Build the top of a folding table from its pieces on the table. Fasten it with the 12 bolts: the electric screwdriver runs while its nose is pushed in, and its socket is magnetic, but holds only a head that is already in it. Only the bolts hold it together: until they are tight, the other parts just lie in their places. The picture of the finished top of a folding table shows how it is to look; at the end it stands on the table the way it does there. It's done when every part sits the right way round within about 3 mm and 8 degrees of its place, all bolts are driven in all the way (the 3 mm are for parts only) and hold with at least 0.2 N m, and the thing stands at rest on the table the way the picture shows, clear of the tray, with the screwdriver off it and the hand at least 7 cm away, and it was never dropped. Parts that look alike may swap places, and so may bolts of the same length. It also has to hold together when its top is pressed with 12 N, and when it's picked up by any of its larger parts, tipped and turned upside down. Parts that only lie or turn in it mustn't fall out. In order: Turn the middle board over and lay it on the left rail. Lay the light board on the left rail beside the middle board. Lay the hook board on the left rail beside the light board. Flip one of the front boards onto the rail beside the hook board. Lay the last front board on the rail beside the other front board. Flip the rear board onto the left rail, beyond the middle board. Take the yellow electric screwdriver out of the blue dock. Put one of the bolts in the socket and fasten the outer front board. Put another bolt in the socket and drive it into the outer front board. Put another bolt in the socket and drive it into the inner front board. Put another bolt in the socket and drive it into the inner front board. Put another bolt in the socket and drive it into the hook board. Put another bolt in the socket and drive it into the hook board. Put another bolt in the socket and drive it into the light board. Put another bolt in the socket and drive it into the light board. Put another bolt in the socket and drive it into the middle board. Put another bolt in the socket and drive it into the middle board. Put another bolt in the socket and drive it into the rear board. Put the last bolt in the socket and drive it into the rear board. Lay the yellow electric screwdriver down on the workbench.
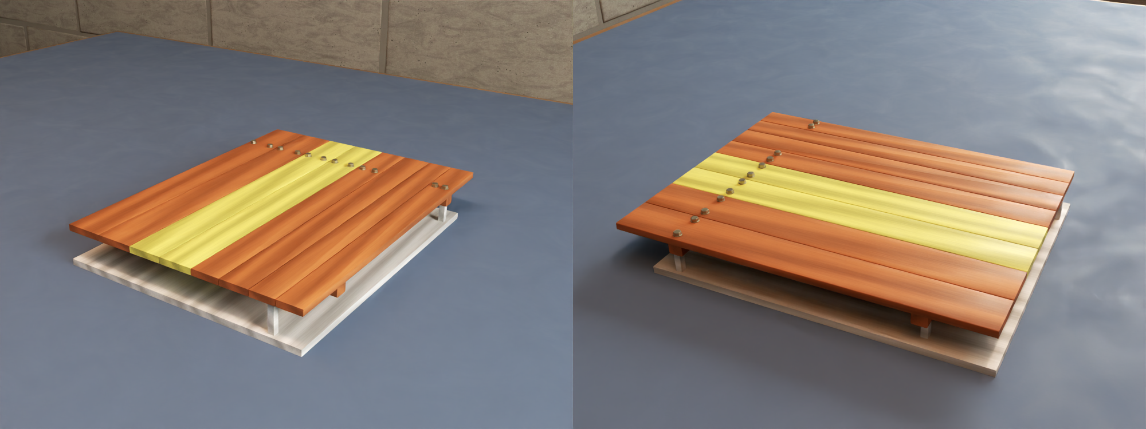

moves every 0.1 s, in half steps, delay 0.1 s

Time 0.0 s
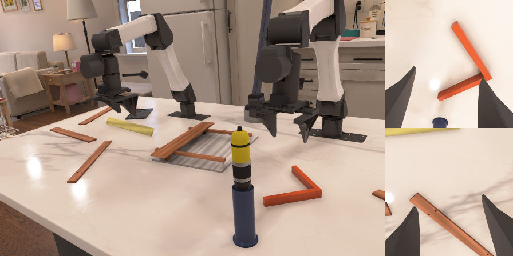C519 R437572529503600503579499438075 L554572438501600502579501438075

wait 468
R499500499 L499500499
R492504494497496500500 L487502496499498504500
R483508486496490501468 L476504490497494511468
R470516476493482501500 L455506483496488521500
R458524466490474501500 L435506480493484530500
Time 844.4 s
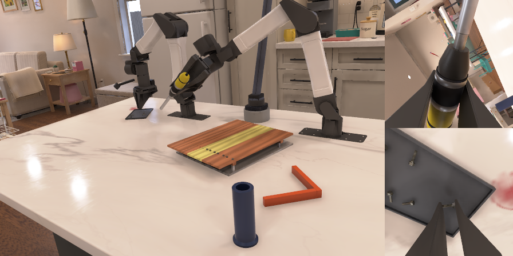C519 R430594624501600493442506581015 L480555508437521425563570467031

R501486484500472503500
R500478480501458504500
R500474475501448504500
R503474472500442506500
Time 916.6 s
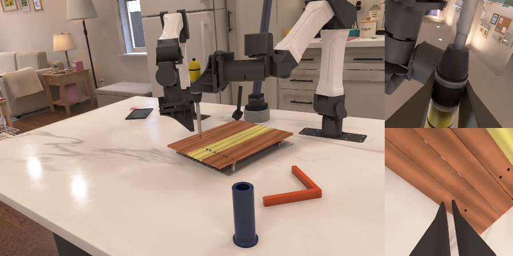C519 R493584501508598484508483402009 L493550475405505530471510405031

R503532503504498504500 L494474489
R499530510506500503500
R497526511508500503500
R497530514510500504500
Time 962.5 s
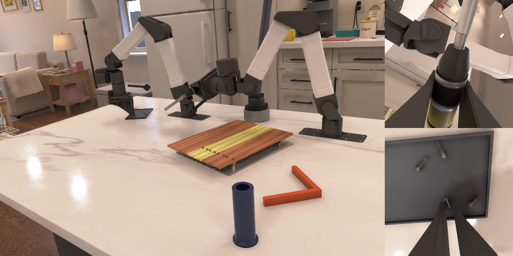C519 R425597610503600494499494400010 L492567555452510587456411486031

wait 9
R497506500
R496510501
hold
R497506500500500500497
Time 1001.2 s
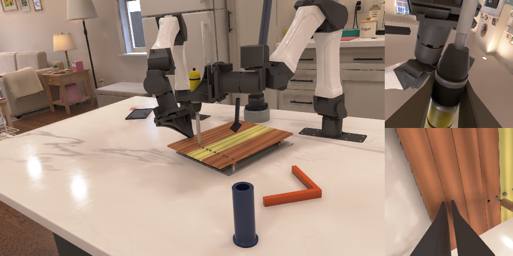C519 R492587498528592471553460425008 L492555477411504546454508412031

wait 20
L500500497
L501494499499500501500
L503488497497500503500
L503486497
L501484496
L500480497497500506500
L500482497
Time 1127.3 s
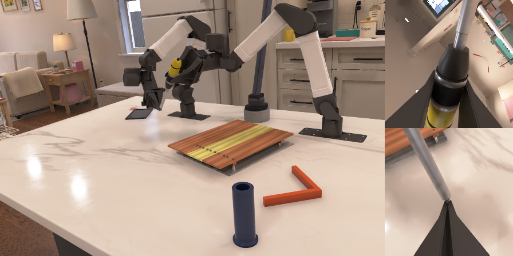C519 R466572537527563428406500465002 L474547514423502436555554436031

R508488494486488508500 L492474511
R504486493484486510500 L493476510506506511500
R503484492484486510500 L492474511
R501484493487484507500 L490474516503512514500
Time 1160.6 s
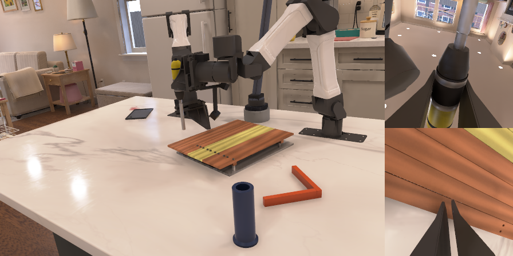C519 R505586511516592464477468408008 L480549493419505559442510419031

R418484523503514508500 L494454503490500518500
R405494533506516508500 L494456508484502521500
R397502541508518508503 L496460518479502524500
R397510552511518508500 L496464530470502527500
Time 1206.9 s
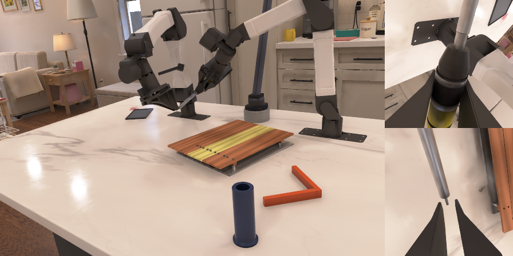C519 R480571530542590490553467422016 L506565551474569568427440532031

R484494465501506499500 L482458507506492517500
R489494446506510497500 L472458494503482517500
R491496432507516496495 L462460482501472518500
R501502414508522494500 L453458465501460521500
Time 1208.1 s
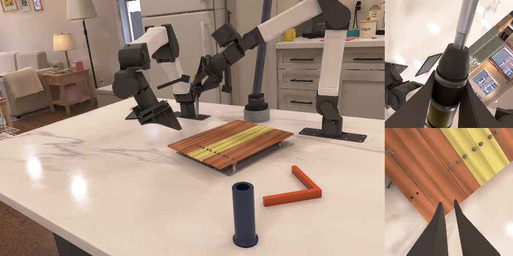C519 R485575483544589487515478404014 L497562525425561526434433466031

R530546448508516494500 L490430431523440540500
R518544467506510497500 L491430432525442542500
R507542482504506499500 L490430436527444544500
R500538492504504501500 L489428438528446545500
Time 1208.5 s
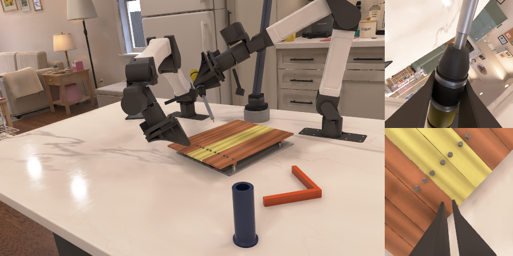C519 R490583473546588487503484401009 L498558512412547499465432435031

R497538500506502506500 L486428443530448547500
R496540504507500507500 L483428446530450549500
R494550506510498507500 L477428449530450552500
R493556507511500508500 L469432452530450552500
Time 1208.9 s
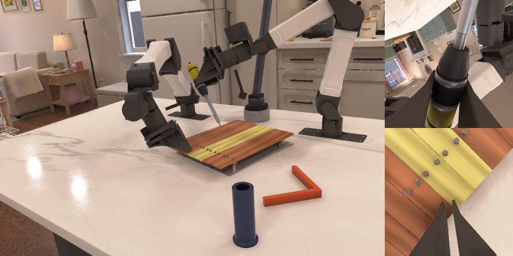C519 R490587472545588487502485401009 L498553501409531473504443418031

R493560507 L462438456531454551500
R494562508511498508500 L453440462531456554500
L445438465531458557500
L443444469527462555500
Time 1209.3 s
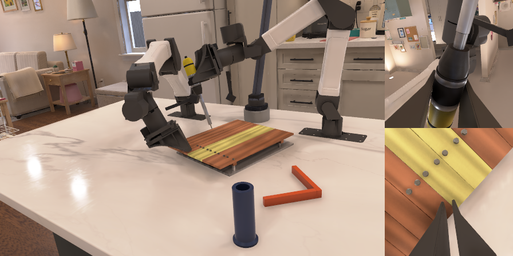C519 R490587472545588487501485401009 L493549492416517449543465417031

L445456473524468552500
L455470480518474544500
L463480486514482534500
L475482492510488530500
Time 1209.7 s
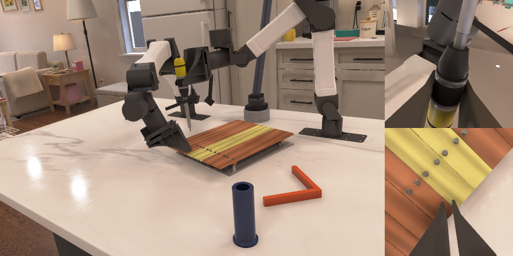C519 R490587472545588487501485401009 L484549487426508433566489426031

L483478494
L489472494
L493466496503498517500
hold
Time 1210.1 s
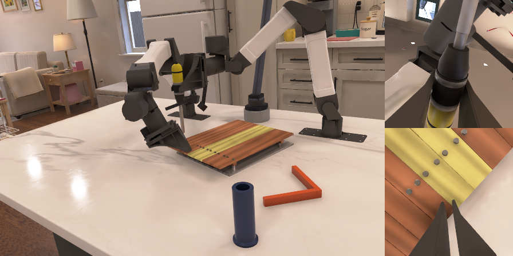C519 R490587472545588487501485401009 L481552486429506430570495429031

hold
hold
hold
L493466499
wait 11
L493468499
L494470500503500517500
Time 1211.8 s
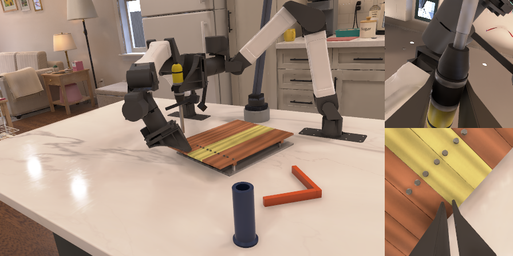C519 R490587472545588487501485401009 L481552486430506429571495429031

L494472500
L496478496
L496480499
L496478501
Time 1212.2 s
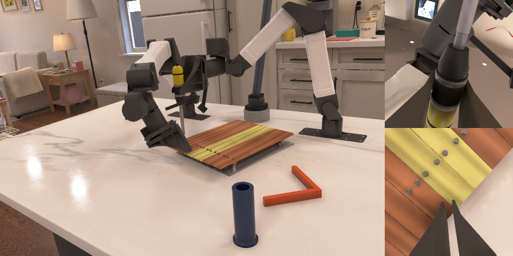C519 R490587472545588487501485401009 L482554486429505429571495429031

L494474500
hold
hold
hold
hold
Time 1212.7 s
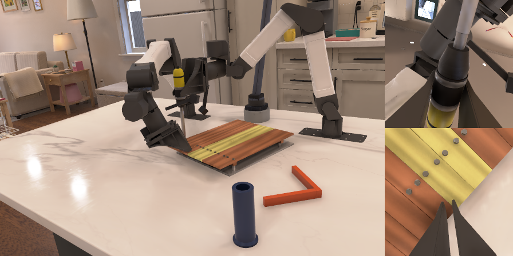C519 R490587472545588487501485401009 L482555486430505429571495429031

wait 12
L493468501
hold
L493472499
L493476499504500513500
L494486497503500508500
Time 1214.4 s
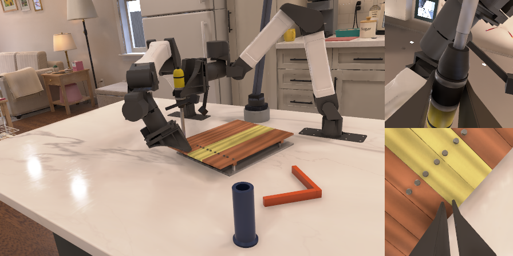C519 R490587472545588487501485401009 L482556486429505429571495429031

L497498503500500503500
L499498501500500503500
L499496499
hold
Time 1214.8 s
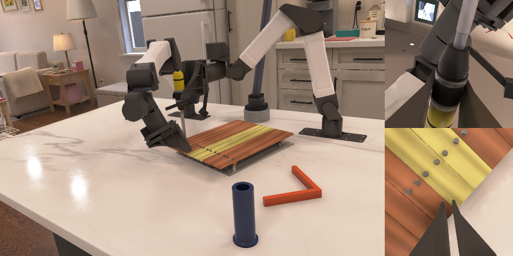C519 R490587472545588487501485401009 L482557486429507430570494429031

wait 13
L501502499500500500500
L504512499499500496500
L504524501500500492500
L508538497499500487500
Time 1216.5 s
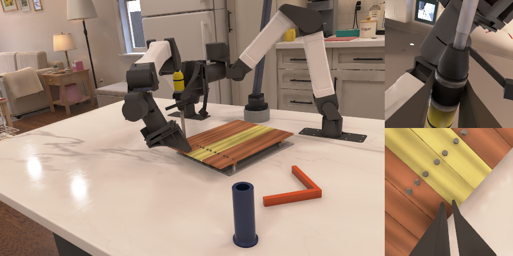C519 R490587472545588487501485401009 L482558486429507430570494429031

L510550501499500482500
L513562501499502476500
L517576497499502470500
L520588503496502465500
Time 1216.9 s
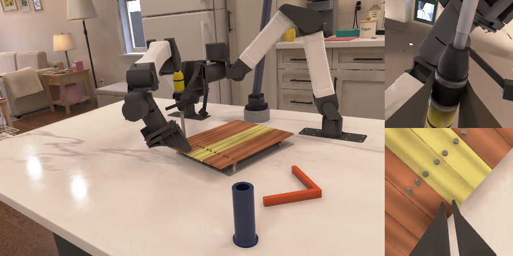C519 R490587472545588487501485401009 L482558486430507429570495429031

L524598501494502460500
L528610497496502456500
L528614500494502455500
L530616501
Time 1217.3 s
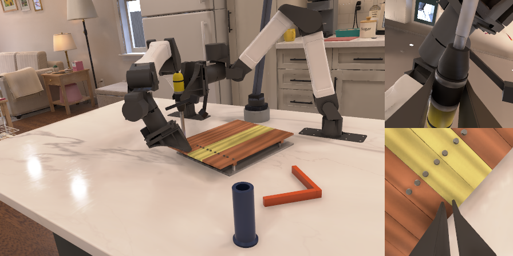C519 R490587472545588487501485401009 L482558485429507429570494429031

hold
L530616499
L531616500
hold
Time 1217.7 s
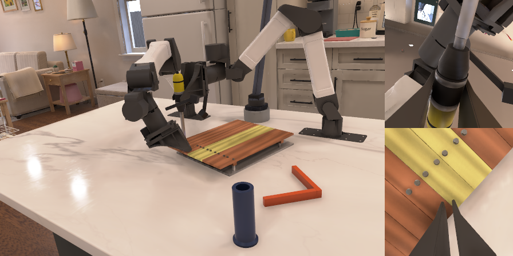C519 R490587471545588487501485401009 L482559486429507430570494429031

hold
L530618499
L530618499496502453500
hold
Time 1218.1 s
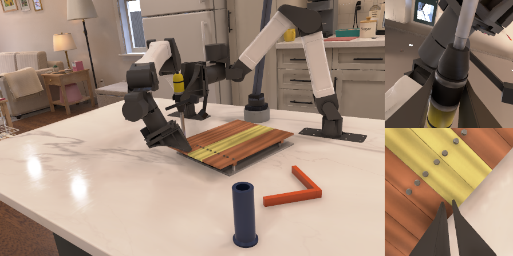C519 R490587471545588487501485401009 L482559486429507429570494429031

L531618503
hold
hold
L533620499
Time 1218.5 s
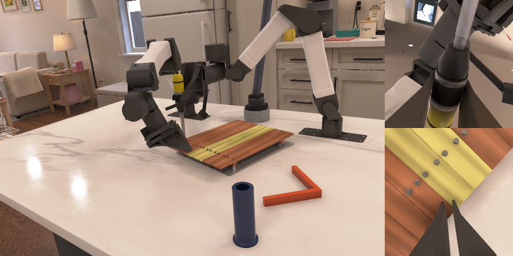C519 R490587471545588487501485401009 L482559486430507429570494429031

hold
hold
L531620500
hold
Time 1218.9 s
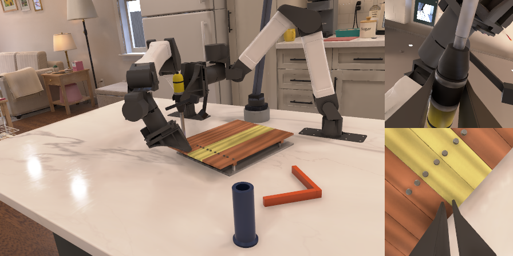C519 R490587471545588487501485401009 L482559486430507429570494429031

L533620499
hold
hold
hold
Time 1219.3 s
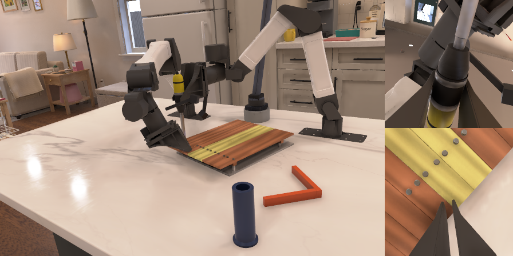C519 R490587471545588487501485401009 L482559486430507429570494429031

hold
L533620501
hold
L533622499
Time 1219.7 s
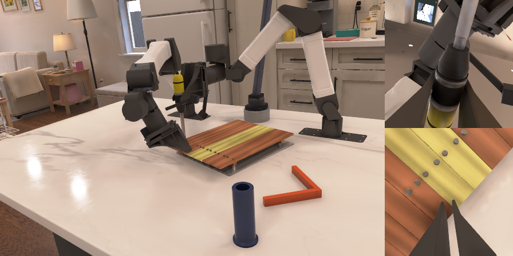C519 R490587471545588487501485401009 L482559486430507429570494429031

hold
L533620504
hold
L533622499
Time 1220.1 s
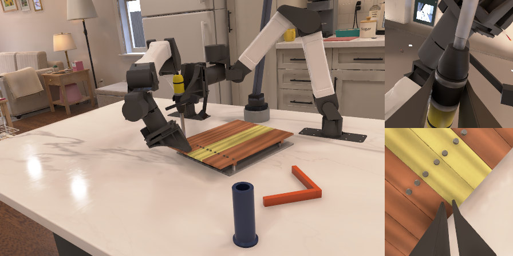C519 R490587471545588487501485401009 L482559486430507429570494429031

hold
hold
L534622503494504452500
hold
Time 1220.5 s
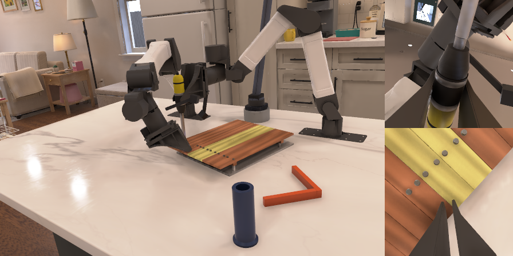C519 R490587471545588487501485401009 L482560486430507429571494429031

hold
L533622499
hold
hold
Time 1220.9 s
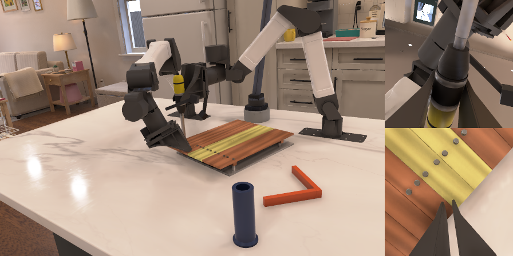C519 R490587471545588487501485401009 L482560485430507429571494429031

L533622501
hold
hold
L533622501
